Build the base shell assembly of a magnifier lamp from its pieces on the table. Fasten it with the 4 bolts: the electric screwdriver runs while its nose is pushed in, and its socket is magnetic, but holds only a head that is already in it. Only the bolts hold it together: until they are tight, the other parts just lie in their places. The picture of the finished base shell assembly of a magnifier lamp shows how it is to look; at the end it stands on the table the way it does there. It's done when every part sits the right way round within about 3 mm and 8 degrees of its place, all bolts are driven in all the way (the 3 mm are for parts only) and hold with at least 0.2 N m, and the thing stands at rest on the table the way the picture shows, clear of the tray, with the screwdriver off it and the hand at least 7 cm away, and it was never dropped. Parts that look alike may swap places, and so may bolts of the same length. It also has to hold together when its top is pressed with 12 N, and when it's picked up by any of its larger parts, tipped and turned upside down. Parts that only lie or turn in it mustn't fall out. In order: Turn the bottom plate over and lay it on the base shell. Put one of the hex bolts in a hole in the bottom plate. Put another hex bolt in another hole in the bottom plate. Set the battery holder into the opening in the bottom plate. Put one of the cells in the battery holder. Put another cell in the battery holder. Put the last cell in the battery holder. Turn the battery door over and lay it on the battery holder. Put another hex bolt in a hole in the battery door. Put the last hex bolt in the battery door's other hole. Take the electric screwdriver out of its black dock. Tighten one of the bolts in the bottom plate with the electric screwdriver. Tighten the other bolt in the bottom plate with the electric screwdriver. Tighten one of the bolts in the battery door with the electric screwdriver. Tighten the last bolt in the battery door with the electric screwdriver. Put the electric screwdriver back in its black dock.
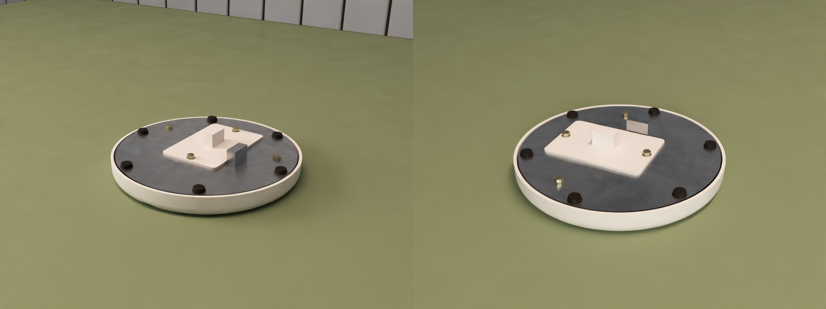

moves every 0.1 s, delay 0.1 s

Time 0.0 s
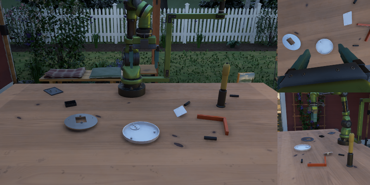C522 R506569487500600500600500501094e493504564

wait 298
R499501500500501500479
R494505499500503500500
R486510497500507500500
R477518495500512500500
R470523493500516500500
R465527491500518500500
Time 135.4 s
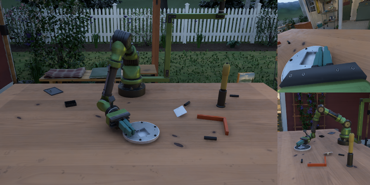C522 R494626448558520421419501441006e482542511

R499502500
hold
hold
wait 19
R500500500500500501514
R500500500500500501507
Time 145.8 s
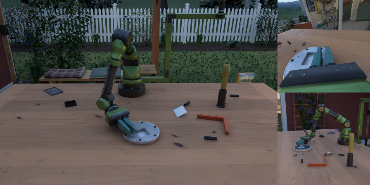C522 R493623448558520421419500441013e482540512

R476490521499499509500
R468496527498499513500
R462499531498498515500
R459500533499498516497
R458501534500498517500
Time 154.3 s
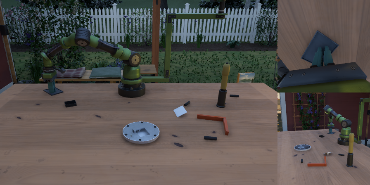C522 R367634577500600500499500400010e430545544

hold
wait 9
R503499501
R505499502500500500509
R504500502
hold
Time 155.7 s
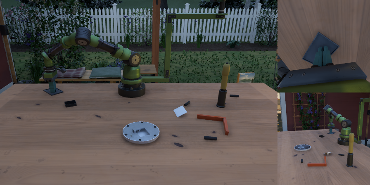C522 R369634578500600500499500400007e431544543

hold
R500499500
R500494500500501499500
R500490500500503500500
R500492499500509500500
R500496499500516500511
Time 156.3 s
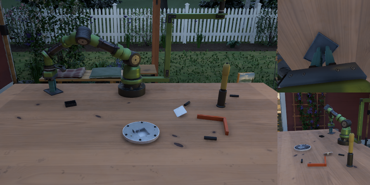C522 R369632578500600500498500400015e431543544

R500498499500519500500
R500499499500518500500
R500500498500513500500
R499500499500509500500
hold
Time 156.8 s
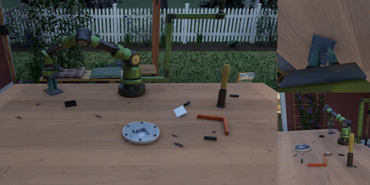C522 R369630577500600500469500405026e432545541

R500500500
hold
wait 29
R500500500500500500497
R500500500500498500508
R499501500500495500500
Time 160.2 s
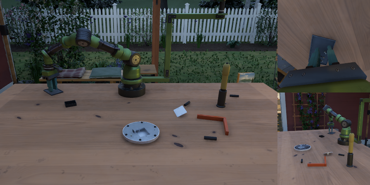C522 R369630577500600500465500406026e432545541

R499502501500493500500
R499502501500492500500
R499502501500492500497
R499502500500492500500
R500503500500494500500
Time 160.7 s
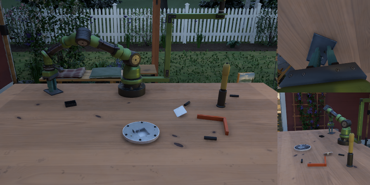C522 R368631578500600500478500402024e431545542

R500504500500497500497
R500505500
R500505499500500500497
Re499505497
R500502500
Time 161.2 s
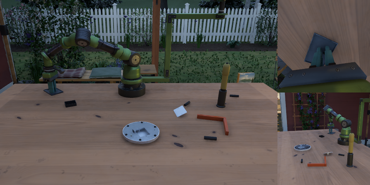C522 R368634577500600500482500402014e430545543

hold
hold
R500500500500500500497
R500500500500500500496
R500500500500500500497
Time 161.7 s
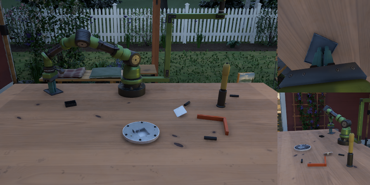C522 R368634577500600500482500402011e430546542

hold
R500500500500501500497
hold
R500500500500500500500
hold
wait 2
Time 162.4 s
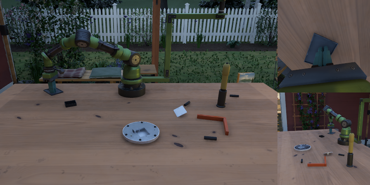C522 R368634577500600500482500402006e430546542

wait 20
R500494500
R501486499
R504482493499501499500
R510483485498502497500
R518488473496504495500
R524493463494506493500
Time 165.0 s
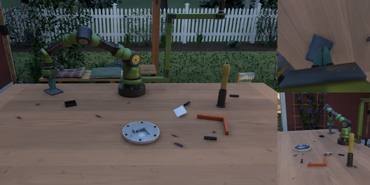C522 R370627574502600499481499402006e433542541

R529496457493506492500
R531497455493507492500e519492485
R533497455493507491500
R533496456493507491500
R534495457493507491500
